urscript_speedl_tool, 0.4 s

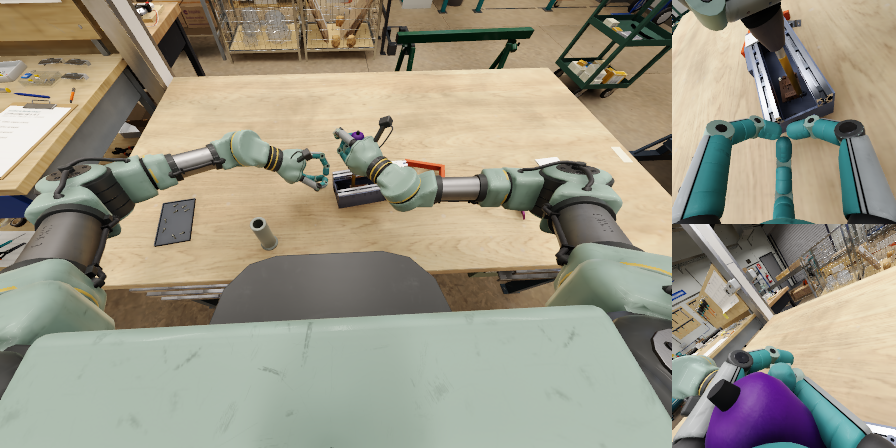R 1 392 486, -61 4 79, 37 90 24, 12, tips 0 3 135, -13 -8 57, 19 -13 85. L -29 511 444, 80 58 14, 22 -7 -97, 8, tips 0 12 133, 10 -6 133, -10 -6 132. Base. Camera 580, 0 87 49, 100 0 0

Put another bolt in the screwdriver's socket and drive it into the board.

speedl(in_tool([-0.006, 0.003, 0.001, 0.00, -0.03, 0.01]), a=5) # right
rq_move(255) # right
set_thumb([0.000, 0.000, 0.000]) # right
set_index([-0.005, -0.003, -0.005]) # right
set_middle([0.000, 0.000, 0.000]) # right
speedl(in_tool([0.000, 0.000, 0.000, 0.00, 0.00, 0.00]), a=5) # left
rq_move(242) # left
set_thumb([0.000, 0.000, 0.000]) # left
set_index([0.000, 0.000, 0.000]) # left
set_middle([0.000, 0.000, 0.000]) # left
set_base([0.000, 0.000, 0.000])
